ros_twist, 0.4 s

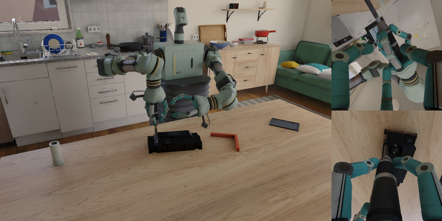R 517 -367 172, -1 4 -100, -78 63 3, 23, tips 0 -23 145, 18 9 145, -15 7 143. L 536 -283 202, -27 -95 -15, 96 -27 -2, 53, tips 0 35 147, 30 -17 146, -30 -17 147. Base. Camera 1375 -708 625, -83 38 -41, 42 91 -1

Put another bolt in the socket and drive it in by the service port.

right_twist: {linear: {x: -0.003, y: 0.005, z: -0.012}, angular: {x: 0.00, y: 0.00, z: 0.00}}
right_gripper: {position: 0.009}
right_thumb: {thumb_x: 0.000, thumb_y: 0.000, thumb_z: 0.000}
right_index: {index_x: 0.000, index_y: 0.000, index_z: 0.000}
right_middle: {middle_x: 0.000, middle_y: 0.000, middle_z: 0.000}
left_twist: {linear: {x: 0.000, y: 0.000, z: 0.000}, angular: {x: 0.00, y: 0.00, z: 0.00}}
left_gripper: {position: 0.053}
left_thumb: {thumb_x: 0.000, thumb_y: 0.000, thumb_z: 0.000}
left_index: {index_x: 0.000, index_y: 0.000, index_z: 0.000}
left_middle: {middle_x: 0.000, middle_y: 0.000, middle_z: 0.000}
cmd_vel: {linear: {x: 0.000, y: 0.000}, angular: {z: 0.000}}
